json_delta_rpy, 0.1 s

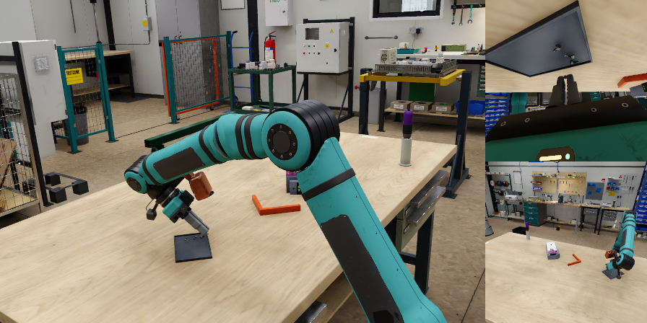R 727 -261 799, -67 -21 -71, 38 -92 -9, 6. Base. Camera 74 720 1361, 45 -84 -30, -89 -45 -5

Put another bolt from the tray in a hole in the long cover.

{"arm": {"position": {"x": -4.9, "y": -14.2, "z": 3.4}, "rotation": {"roll": 5.4, "pitch": -0.3, "yaw": 5.8}, "grip": 0.00}}
